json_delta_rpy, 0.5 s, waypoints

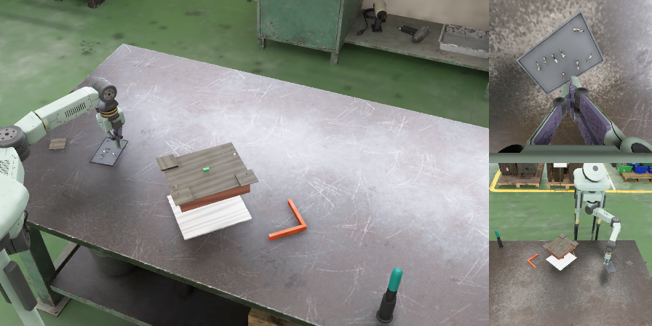R 859 93 58, 0 -2 -100, 91 -41 1, 0. Base. Camera -396 -983 1448, 66 29 -69, 39 -92 -1

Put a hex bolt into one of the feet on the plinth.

{"arm": {"position": {"x": 9.9, "y": 12.8, "z": -20.2}, "rotation": {"roll": 0.9, "pitch": 0.0, "yaw": 3.8}}, "base": {"forward": 0.1, "left": -0.1, "turn_left": 0.0}}
